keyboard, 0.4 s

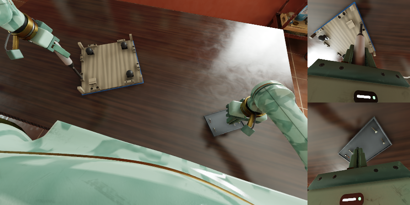R 321 531 173, -1 100 0, -97 -1 24, 3. L -355 379 399, 15 95 27, -89 1 45, 30. Base. Camera 1322, 0 90 44, 100 0 0

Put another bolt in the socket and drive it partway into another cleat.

R> z3 L> r3 w1 x30
